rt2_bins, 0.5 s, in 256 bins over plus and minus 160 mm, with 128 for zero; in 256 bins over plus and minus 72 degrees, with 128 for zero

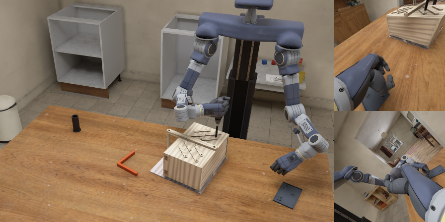R 356 -36 362, -87 49 5, 49 86 12, 0, tips 35 64 103, 20 38 67, 6 37 67, -9 33 63, -22 31 61. L 459 242 87, -30 -30 -91, -71 71 0, 3, tips 18 -34 106, 18 -61 108, 6 -44 74, -10 -40 66, -21 -39 60. Base. Camera 1864 80 1230, -81 -23 -53, -28 96 2

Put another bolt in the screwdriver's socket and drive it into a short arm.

0 127 129 124 128 128 128 255 128 128 128 128 128 128 128 128 128 128 128 128 128 128 128 128 128 128 128 128 128 246 128 128 128 128 128 128 128 128 128 128 128 128 128 128 128 128 128 128
